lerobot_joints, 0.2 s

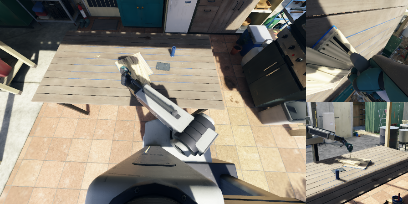R joints -46 73 63 -57 -30 -30, 600 398 148, 87 -36 -33, 21 89 -42, 0, tips 38 65 101, 19 31 74, 5 28 74, -8 27 69, -19 29 64. Torso joints 690. Base. Camera 9 173 884, 36 1 -93, 3 -100 0
{"j1.pos": -46.1, "j2.pos": 73.2, "j3.pos": 62.8, "j4.pos": -56.7, "j5.pos": -30.4, "j6.pos": -30.1, "grip.pos": 0, "thumb_x.pos": 37.6, "thumb_y.pos": 65.5, "thumb_z.pos": 101.3, "index_x.pos": 19.1, "index_y.pos": 31.4, "index_z.pos": 73.5, "middle_x.pos": 5.4, "middle_y.pos": 28.4, "middle_z.pos": 73.9, "ring_x.pos": -8.3, "ring_y.pos": 26.5, "ring_z.pos": 68.5, "little_x.pos": -19.1, "little_y.pos": 29.0, "little_z.pos": 64.3, "t1.pos": 690.2, "forward.pos": 0.0, "left.pos": 0.0, "turn_left.pos": 0.0}

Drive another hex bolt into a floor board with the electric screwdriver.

{"j1.pos": -46.6, "j2.pos": 73.6, "j3.pos": 64.8, "j4.pos": -55.9, "j5.pos": -31.9, "j6.pos": -31.6, "grip.pos": 0, "thumb_x.pos": 34.5, "thumb_y.pos": 73.8, "thumb_z.pos": 96.2, "index_x.pos": 18.5, "index_y.pos": 30.3, "index_z.pos": 57.5, "middle_x.pos": 5.4, "middle_y.pos": 28.4, "middle_z.pos": 73.8, "ring_x.pos": -8.7, "ring_y.pos": 26.9, "ring_z.pos": 66.6, "little_x.pos": -16.0, "little_y.pos": 30.2, "little_z.pos": 62.2, "t1.pos": 690.0, "forward.pos": 0.1, "left.pos": -0.2, "turn_left.pos": 0.0}
